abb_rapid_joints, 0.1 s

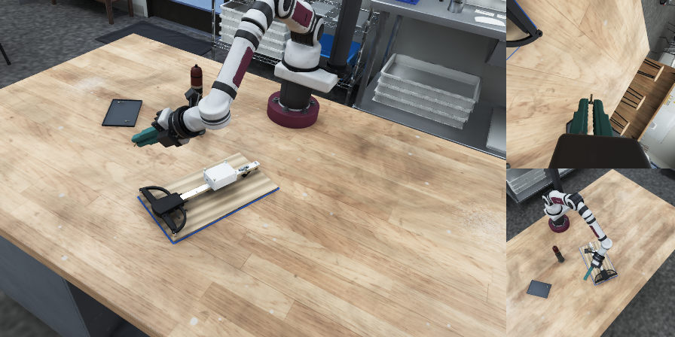R joints -2 55 77 -86 75 -4, 516 -178 888, 10 -80 -58, 38 -51 77, 6. Camera 1030 378 1448, -68 -33 -66, -50 86 8
MoveAbsJ [-2.0,55.3,77.0,-85.5,74.7,-4.5], vmax, fine, tool0;
g_MoveTo 6.1;

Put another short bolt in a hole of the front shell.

MoveAbsJ [-7.6,56.7,80.2,-95.2,73.8,-13.4], vmax, fine, tool0;
g_MoveTo 3.3;
